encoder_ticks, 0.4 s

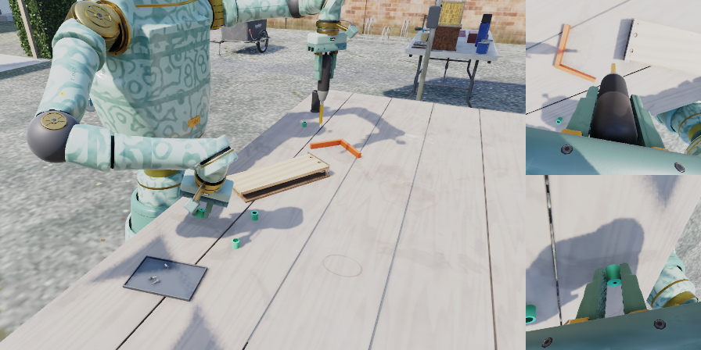R joints 50 56 -68 104 119 -105 -36, 340 -259 53, -39 20 -90, -87 -40 29, 17. L joints 101 48 -86 104 134 -119 62, 476 230 292, 0 0 -100, -58 -82 0, 36. Torso joints 330. Base. Camera 813 -886 577, -38 79 -48, 90 44 0
2615,2681,1276,3230,3400,853,1640,17,3198,2593,1073,3237,3578,697,2752,36,330,0,0,2048

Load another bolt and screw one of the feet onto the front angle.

2585,2739,1276,3215,3437,1020,1975,15,3200,2593,1073,3237,3580,696,2753,26,330,0,0,2048
